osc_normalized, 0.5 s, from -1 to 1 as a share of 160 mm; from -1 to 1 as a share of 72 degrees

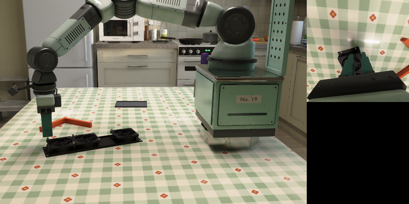R 596 40 55, 0 0 -100, 26 -97 0, 24. Camera 362 1009 400, -10 -96 -25, -100 10 1

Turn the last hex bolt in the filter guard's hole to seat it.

[0.002, -0.001, -0.022, 0.000, 0.000, 0.007, 0.76]
